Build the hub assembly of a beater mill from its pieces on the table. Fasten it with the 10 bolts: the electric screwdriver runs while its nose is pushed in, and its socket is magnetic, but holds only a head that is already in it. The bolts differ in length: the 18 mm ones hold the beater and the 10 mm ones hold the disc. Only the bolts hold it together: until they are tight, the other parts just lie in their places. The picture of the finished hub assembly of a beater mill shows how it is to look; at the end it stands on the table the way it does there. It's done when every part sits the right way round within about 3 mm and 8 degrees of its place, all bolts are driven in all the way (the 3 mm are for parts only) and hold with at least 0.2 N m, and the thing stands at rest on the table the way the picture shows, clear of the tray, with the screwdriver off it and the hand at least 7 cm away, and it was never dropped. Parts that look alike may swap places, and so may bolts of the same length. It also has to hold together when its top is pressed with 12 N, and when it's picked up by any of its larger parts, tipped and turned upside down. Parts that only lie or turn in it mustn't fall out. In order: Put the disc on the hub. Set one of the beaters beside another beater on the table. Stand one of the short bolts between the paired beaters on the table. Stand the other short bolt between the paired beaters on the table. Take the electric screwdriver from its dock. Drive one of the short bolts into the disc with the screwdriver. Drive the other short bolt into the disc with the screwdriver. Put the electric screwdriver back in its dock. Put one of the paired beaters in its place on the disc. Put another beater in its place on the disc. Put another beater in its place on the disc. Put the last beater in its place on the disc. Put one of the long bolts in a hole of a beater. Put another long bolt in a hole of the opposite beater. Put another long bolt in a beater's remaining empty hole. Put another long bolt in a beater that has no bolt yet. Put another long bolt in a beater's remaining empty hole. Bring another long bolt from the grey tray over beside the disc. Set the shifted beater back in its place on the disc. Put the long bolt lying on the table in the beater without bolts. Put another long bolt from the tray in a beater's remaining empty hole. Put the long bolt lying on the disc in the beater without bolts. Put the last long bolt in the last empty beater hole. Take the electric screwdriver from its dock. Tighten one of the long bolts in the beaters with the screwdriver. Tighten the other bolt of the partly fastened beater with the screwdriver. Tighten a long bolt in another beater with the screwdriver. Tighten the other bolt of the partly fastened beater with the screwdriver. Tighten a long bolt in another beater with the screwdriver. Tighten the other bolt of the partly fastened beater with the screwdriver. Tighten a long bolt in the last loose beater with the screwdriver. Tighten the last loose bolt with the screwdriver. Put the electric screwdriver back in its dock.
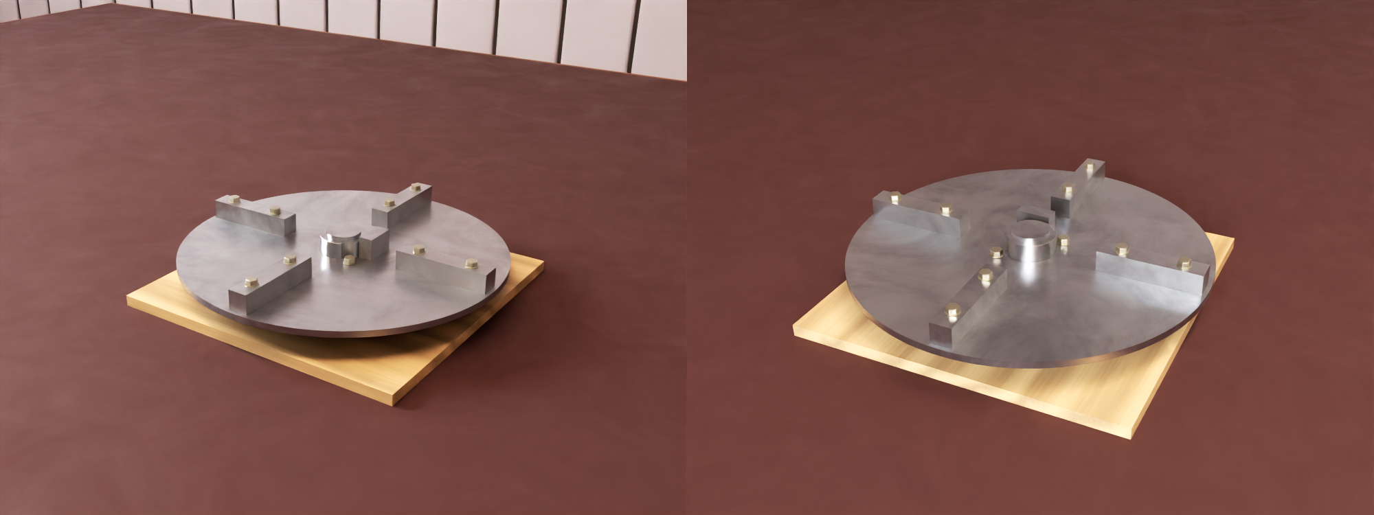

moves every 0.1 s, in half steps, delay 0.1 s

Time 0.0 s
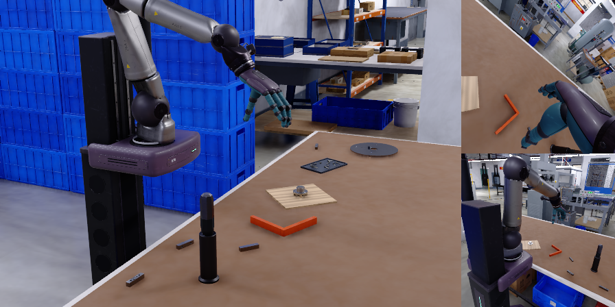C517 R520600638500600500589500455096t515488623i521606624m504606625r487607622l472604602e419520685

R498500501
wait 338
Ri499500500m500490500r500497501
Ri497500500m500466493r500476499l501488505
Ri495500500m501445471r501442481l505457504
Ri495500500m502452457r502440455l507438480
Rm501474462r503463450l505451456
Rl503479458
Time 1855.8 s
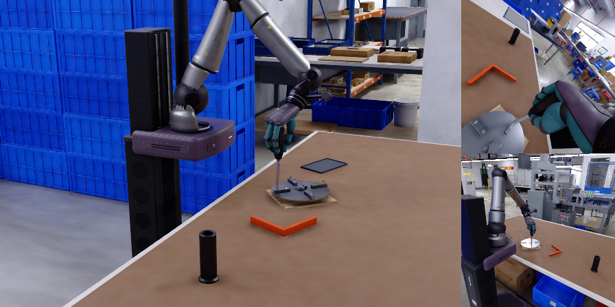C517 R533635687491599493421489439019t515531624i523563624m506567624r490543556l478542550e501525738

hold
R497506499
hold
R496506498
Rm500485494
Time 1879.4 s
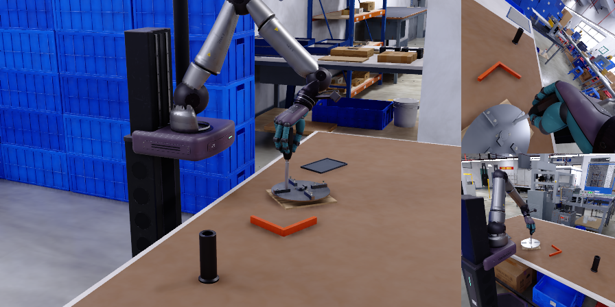C517 R540636689492599494421490439019t515531623i524563624m506568624r490543556l478542550e506527739

hold
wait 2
R497504499
R497500499
R497496499
R497494499
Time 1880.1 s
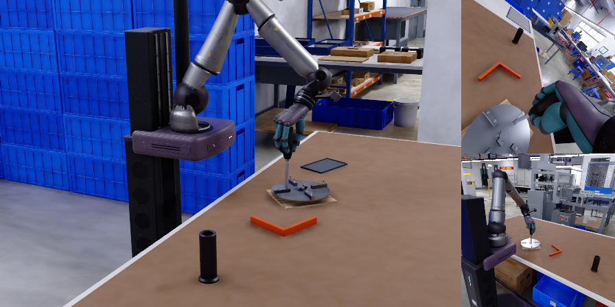C517 R540635689492599494421490439019t515531623i524563624m506568624r490543556l478542550e505527739

R497496499
R497498499
hold
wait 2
Rt504526490
hold
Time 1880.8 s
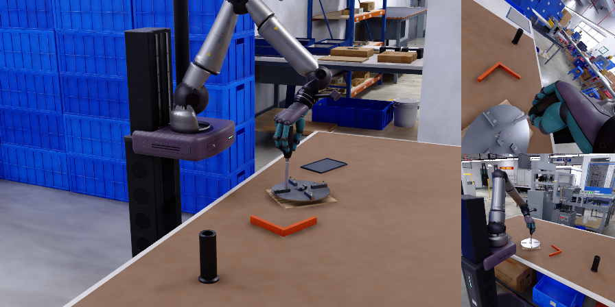C517 R540635689492599494421490439019t515531623i524563624m506568624r490543556l478542550e505527739

hold
hold
hold
hold
hold
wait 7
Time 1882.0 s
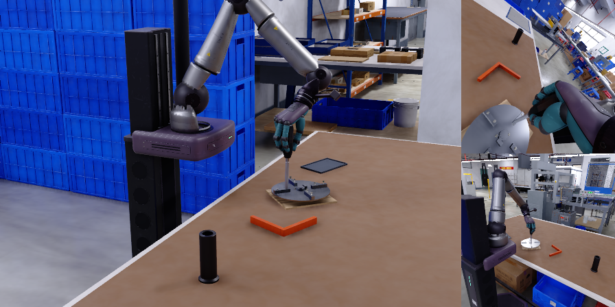C517 R540635689492599494421490439019t516531623i524563624m506567624r490543556l478542550e505527739

hold
Rt502527489
hold
hold
hold
hold
hold
hold
hold
hold
hold
hold
hold
hold
hold
Rt502526490
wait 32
Rt501526490
hold
hold
hold
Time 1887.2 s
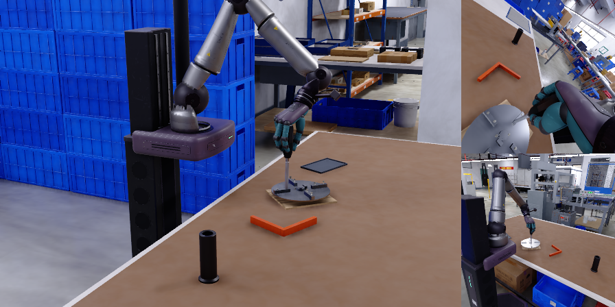C517 R540634689492599494421490439019t516531623i524563624m506567624r490543556l478542550e505527739

hold
hold
hold
hold
hold
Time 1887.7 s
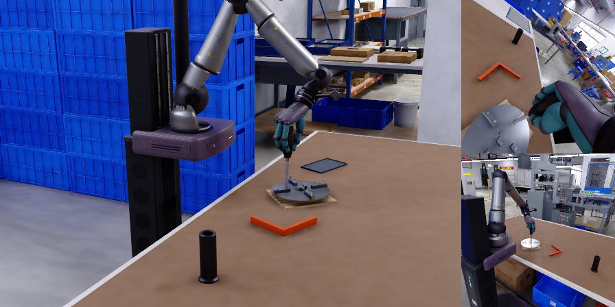C517 R540634689492599494421490439019t516531623i524563624m506567624r490543556l478542550e505527739

R497492499
R497482499
R501460497
R506438494
R517426489
R530426480
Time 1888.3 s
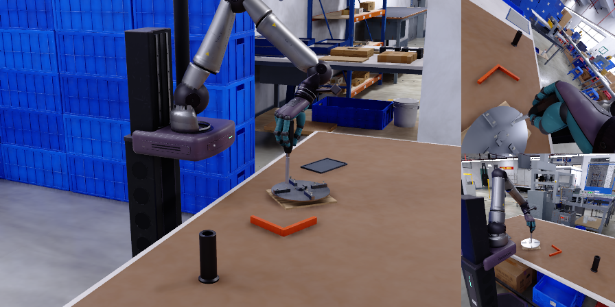C517 R540629689492599494421490439019t516531624i524563624m506567624r490543556l478542550e501525739

R543442474502500499500
R549470469
R546500472i497489496
R538524477
R526534485i498489496
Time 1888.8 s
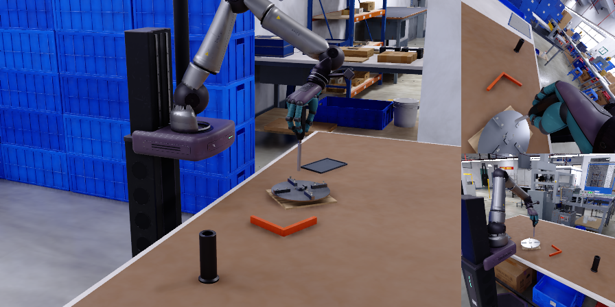C517 R550619684492600494421491439019t516531624i523563624m506567624r490543556l478542550e504526737

R515534490
R506530494
R501528497
R497522499
R497514499
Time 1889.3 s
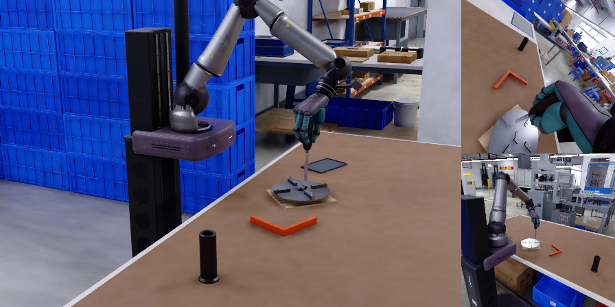C517 R554627682492600494421490439019t515530624i523563624m506567624r490543556l478542550e511530737

R496506498
hold
hold
R497498499
hold
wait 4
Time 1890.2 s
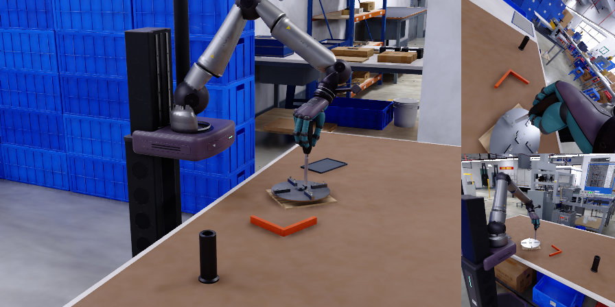C517 R554629682493600494421491439019t515530624i523563624m506567624r490543556l478542550e512531737

hold
hold
hold
hold
hold
hold
hold
hold
hold
hold
hold
hold
hold
Rt501527489
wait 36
R500502500
R503506498
R504512499
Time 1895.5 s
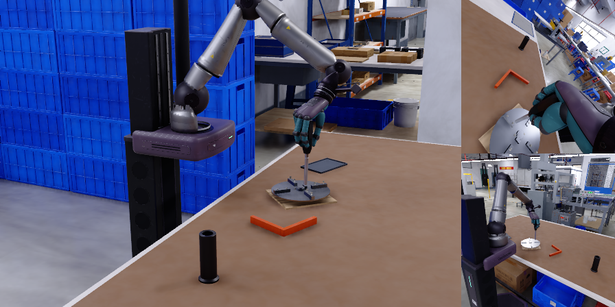C517 R554629682493600494421491439019t515531624i523563624m506567624r490543556l478542550e512531737

R504512499
R502510499
R500506500
R499504498502500499500
R497502499502498499500
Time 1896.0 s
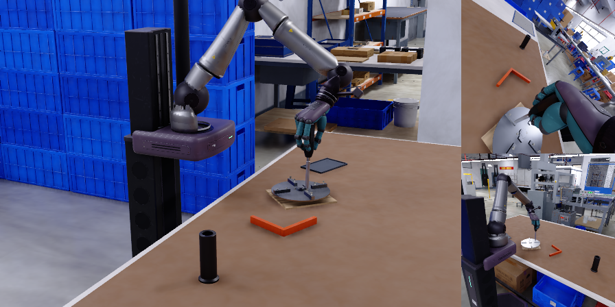C517 R555632681493600494421491439019t515531624i523563624m506567624r490543556l478542550e514533737

R497500499500486500500
R498498501500472500500
R498498504500460500500
R497498502500456500500
R498498501500456500500
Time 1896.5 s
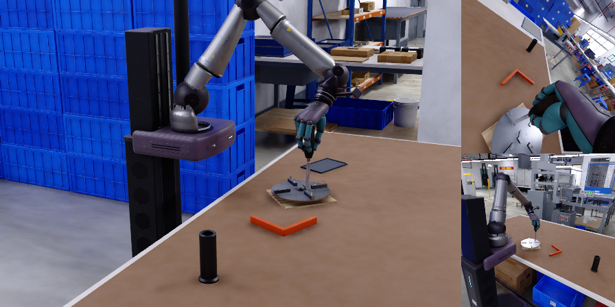C517 R555632682493600494430491429019t515531623i523563624m506567624r490543556l478542550e512531738

R498500501500458500500
R498500501500458500500
R496500501500458500500
R496500501500456500500
R497500502501456497500
